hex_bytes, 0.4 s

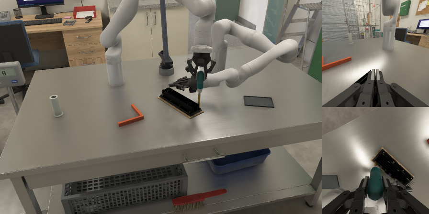R 174 570 1157, 1 100 0, -98 1 18, 31. L 52 697 1307, -95 21 21, 22 0 98, 2. Camera 778, -1 54 84, 100 2 0

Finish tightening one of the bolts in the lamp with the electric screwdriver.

800802863800800800FFF800800800800800800EDF
